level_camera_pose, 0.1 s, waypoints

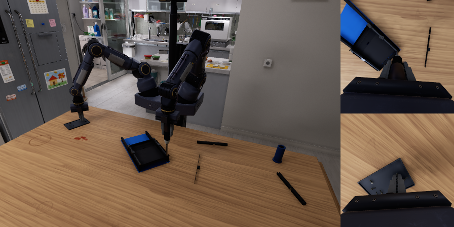R -613 702 1242, 0 100 0, 94 0 34, 2. L -1 540 840, 0 100 0, 93 0 -38, 32. Base. Camera 723, 1 46 89, 100 -3 0
R347676561500600500594500534002 L500635460500600500593500462032 B500500500

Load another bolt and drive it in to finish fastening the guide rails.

R354667556512599499598488517005 L500636460500600501593501462000 B501499500
